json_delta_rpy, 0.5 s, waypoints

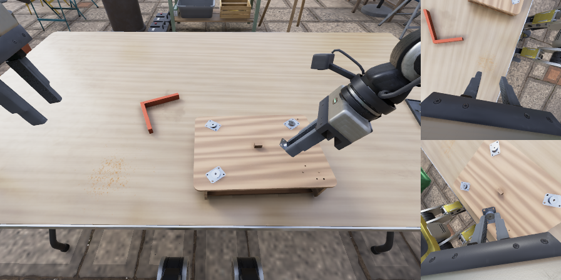R 336 -167 137, 0 46 -89, 86 -46 -24, 18. L 338 260 241, -2 -17 -99, -100 -5 3, 41. Base. Head 0 52. Camera 115 0 439, 62 0 -79, 0 -100 0

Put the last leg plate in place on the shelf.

{"right": {"position": {"x": -18.9, "y": -61.0, "z": -31.6}, "rotation": {"roll": -27.2, "pitch": 0.3, "yaw": -0.4}, "grip": 0.00}, "left": {"position": {"x": -8.5, "y": 29.0, "z": 3.8}, "rotation": {"roll": 9.5, "pitch": -1.0, "yaw": -3.1}}, "base": {"forward": 0.0, "left": -0.1, "turn_left": 0.0}, "head": {"pan": -0.1, "tilt": 0.0}}
